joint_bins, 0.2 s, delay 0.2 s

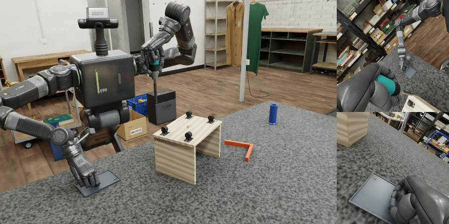R joints 76 69 -95 115 -135 40 -118, 470 -262 -1, -2 17 -98, 99 12 0, 0, tips 17 39 106, 19 52 108, 7 44 66, -10 41 59, -22 40 53. L joints 110 13 -59 60 112 -99 -41, 503 9 408, 3 -1 -100, 18 98 0, 28, tips 15 -20 124, 24 -63 125, 7 -63 125, -11 -43 56, -22 -42 51. Torso joints 225. Base. Camera 1324 -484 600, -78 52 -35, 57 82 -4

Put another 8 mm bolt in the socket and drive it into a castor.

132 128 129 133 127 141 129 0 128 127 128 128 129 128 128 128 128 128 128 128 128 128 128 128 128 128 128 128 128 128 33 128 128 128 128 128 128 128 128 128 128 128 128 128 128 128 128 128 128 128
